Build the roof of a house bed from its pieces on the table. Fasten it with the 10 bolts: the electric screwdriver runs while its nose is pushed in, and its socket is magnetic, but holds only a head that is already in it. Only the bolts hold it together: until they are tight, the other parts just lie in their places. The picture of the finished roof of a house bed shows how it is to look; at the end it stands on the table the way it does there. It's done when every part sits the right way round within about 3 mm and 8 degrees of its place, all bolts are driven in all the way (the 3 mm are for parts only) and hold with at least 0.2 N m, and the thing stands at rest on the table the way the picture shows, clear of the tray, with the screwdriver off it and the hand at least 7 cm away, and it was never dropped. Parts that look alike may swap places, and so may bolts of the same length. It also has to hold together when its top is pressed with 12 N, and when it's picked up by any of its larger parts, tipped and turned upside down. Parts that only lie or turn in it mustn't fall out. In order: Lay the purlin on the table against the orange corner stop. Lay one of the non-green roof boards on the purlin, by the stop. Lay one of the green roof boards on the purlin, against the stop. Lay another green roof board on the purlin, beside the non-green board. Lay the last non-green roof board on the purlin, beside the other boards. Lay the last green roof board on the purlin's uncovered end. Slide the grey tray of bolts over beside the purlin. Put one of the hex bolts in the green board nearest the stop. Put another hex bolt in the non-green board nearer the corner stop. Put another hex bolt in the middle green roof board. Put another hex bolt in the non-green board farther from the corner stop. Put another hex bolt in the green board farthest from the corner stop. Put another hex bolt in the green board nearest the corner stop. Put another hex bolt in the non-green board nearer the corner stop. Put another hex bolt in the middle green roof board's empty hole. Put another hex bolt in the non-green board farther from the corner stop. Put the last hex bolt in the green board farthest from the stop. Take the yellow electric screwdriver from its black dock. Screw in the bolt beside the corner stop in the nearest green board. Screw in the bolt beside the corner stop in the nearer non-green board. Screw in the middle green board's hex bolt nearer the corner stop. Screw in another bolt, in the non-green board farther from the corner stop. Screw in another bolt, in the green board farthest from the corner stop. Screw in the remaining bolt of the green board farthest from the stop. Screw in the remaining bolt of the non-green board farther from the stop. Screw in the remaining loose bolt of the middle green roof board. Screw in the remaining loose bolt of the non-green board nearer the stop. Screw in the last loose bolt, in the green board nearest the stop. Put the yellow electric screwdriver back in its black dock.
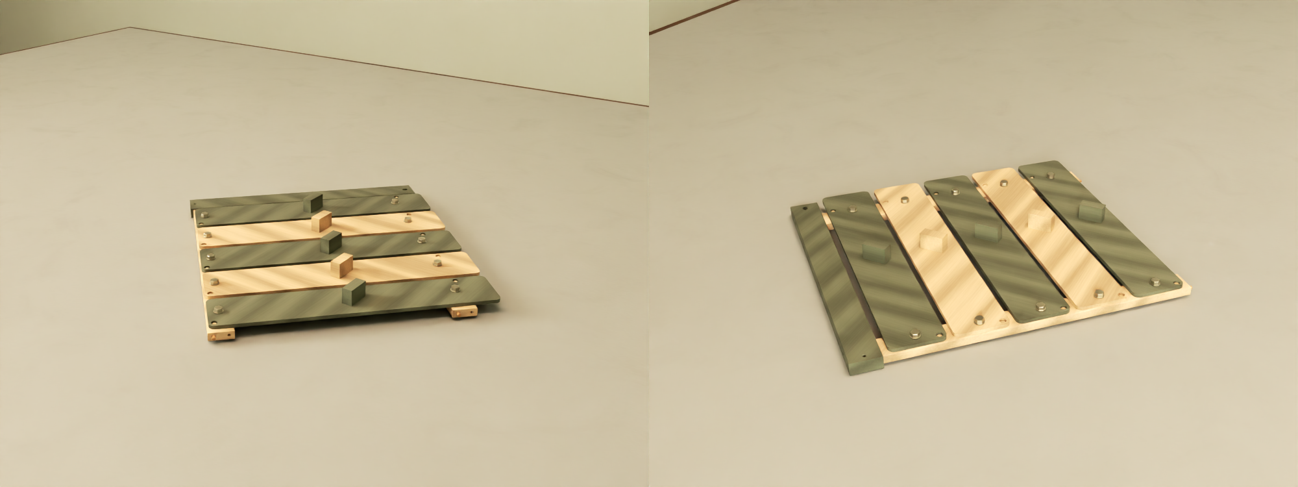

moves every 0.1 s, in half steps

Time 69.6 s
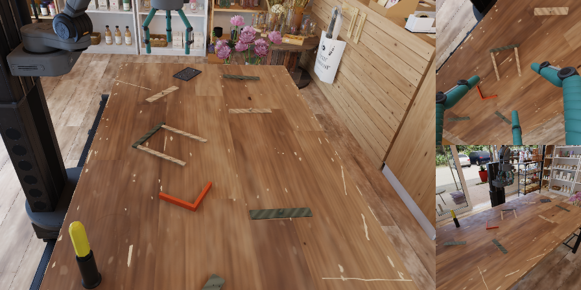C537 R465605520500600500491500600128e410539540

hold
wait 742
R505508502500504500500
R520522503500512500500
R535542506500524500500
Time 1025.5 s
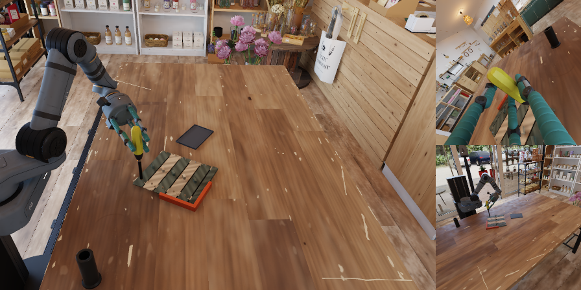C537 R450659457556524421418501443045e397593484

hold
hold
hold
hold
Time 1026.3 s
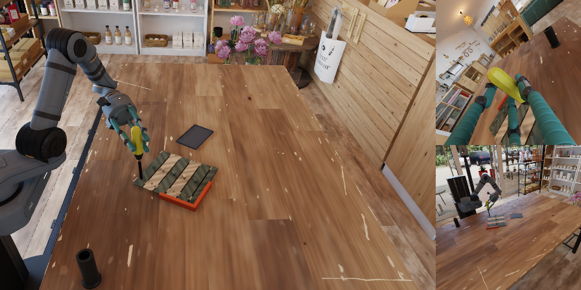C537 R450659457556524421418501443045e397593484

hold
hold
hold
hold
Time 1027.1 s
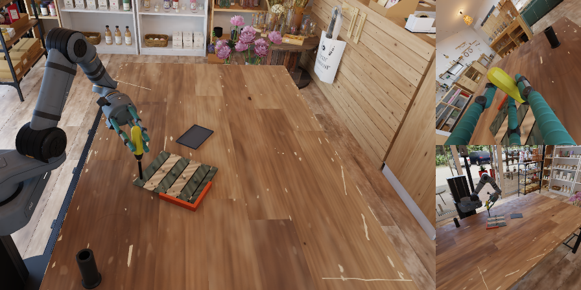C537 R450659457556524421418501443045e397593484

hold
hold
hold
hold
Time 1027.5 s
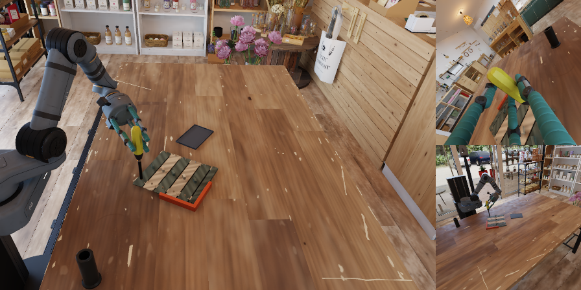C537 R450659457556524421418501443045e397593484

hold
R498508501
R498512501
R498512501
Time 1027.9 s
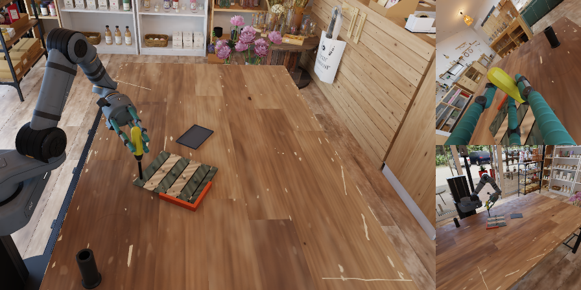C537 R450660457556523421418501443045e397594485

R499510503
R501510502
R500512500
R500514500
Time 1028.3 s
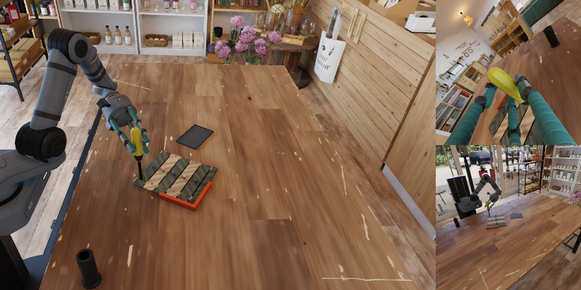C537 R449660457556523421418501443045e397594485

hold
R503516501
hold
hold
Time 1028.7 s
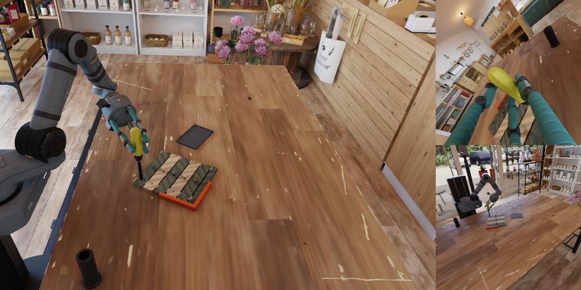C537 R449660457556523421418501443045e397594486

R503516501
hold
hold
R502516499
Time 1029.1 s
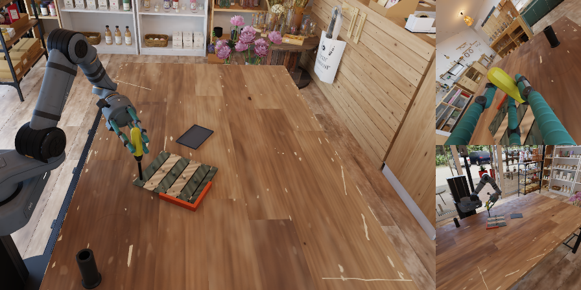C537 R449661457556523421418501443045e397594486

hold
hold
R503516501
hold
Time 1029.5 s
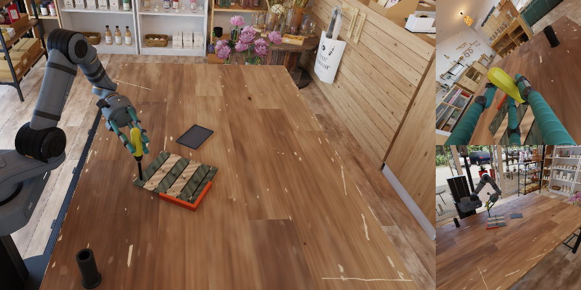C537 R449661457556523421418502443045e397594486

hold
R503516501
hold
hold
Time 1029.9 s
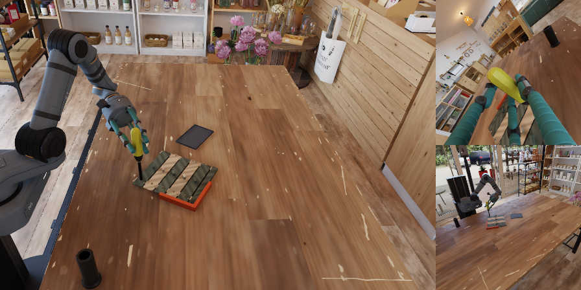C537 R449661457556523421418501443045e397595486

R502518499
hold
R503516501
R503516501
